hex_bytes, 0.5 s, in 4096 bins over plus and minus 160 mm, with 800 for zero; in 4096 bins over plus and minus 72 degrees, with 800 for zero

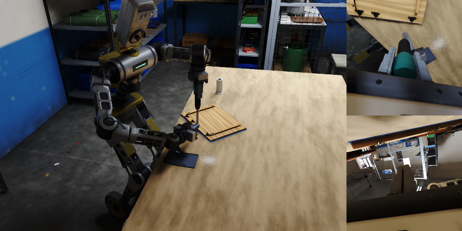R 86 815 1265, 59 14 80, -81 0 59, 2. L 93 640 1274, -1 100 0, 36 0 -93, 36. Base. Camera 888, -2 51 86, 100 4 0

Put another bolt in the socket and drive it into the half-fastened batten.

8018018037FF806801D92804802809800800800C3F800800800
